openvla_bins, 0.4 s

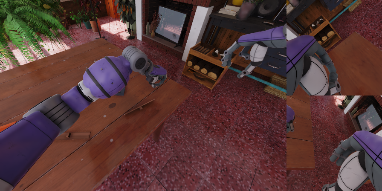R 296 -89 368, 0 64 77, -22 -75 63, 48, tips 15 15 124, 24 78 125, 6 78 125, -10 40 66. L 74 -49 564, 5 61 79, -80 50 -33, 0, tips 18 -41 105, 19 -54 107, 7 -45 63, -10 -43 56. Base. Head -1 50. Camera 478, 0 -64 -77

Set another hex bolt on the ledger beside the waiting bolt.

128 128 128 128 128 128 126 128 128 128 128 128 128 128 128 128 128 128 128 128 128 128 128 128 128 0 128 128 128 128 128 128 128 128 128 128 128 128 116 155 137 128 128
